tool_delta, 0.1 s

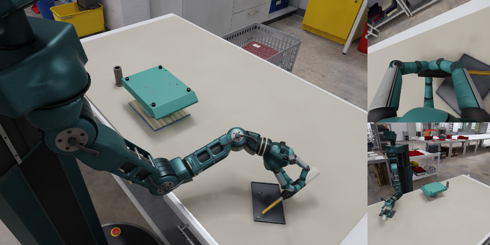R 363 732 520, 61 64 -47, -75 66 -7, 15, tips 0 -8 143, 6 3 144, -28 16 153. Base. Camera 813, 0 67 74, 100 -1 0

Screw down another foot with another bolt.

R501499496508513499485t500504498i487493491m539478476 B500500500
